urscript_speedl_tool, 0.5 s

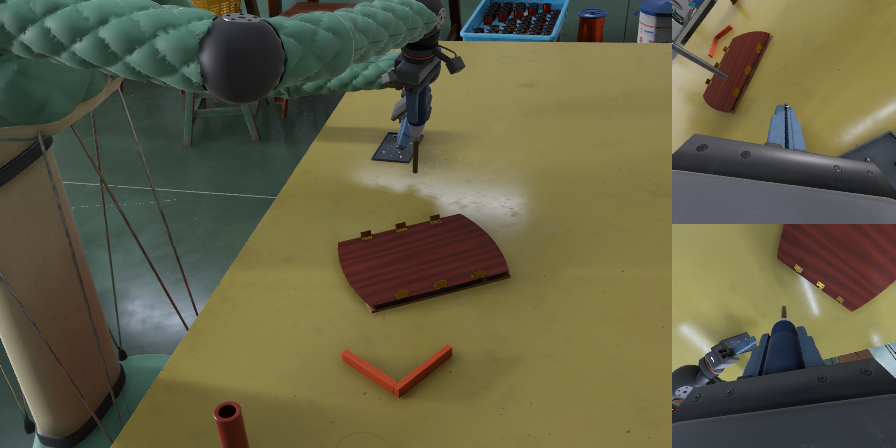R 105 645 1410, -5 99 16, -50 11 -86, 36. L 81 807 1592, -32 57 -76, -43 63 65, 2. Camera 1655, -5 54 84, 100 9 0

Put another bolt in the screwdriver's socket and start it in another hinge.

speedl(in_tool([-0.111, -0.102, -0.007, -0.21, 0.18, -0.41]), a=5) # right
rq_move(255) # right
speedl(in_tool([0.001, -0.055, 0.075, 0.23, 0.47, -1.58]), a=5) # left
rq_move(254) # left
